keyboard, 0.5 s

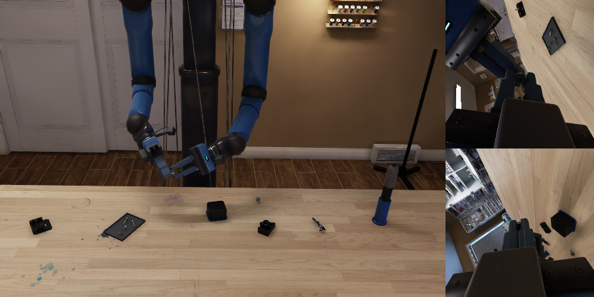R -162 723 1142, 52 42 -74, 0 87 49, 5. L -134 723 1158, -87 25 -43, 41 84 -34, 19. Base. Camera 877, 1 48 88, 100 -3 0

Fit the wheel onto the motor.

R> z15 L> x19
